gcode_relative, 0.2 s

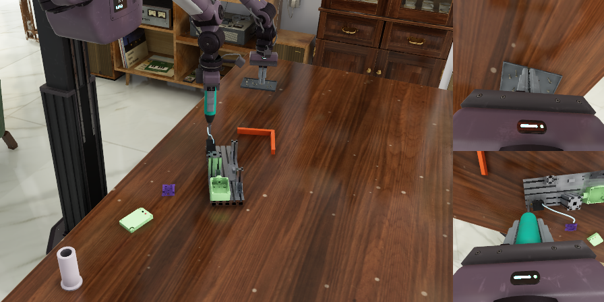R 414 5 186, 0 0 -100, 43 -90 0, 36. L 426 554 39, 3 -8 -100, -94 -33 0, 2. Base. Camera 901 -1229 873, -27 79 -54, 94 35 4

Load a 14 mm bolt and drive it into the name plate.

T1 G91 G1 X0.2 Y1.4 Z27.6 A-0.1 B-0.2 C-1.0 S26.2
T2 G91 G1 X-1.5 Y-45.2 Z8.8 A-7.4 B-2.8 C0.2 S0.0
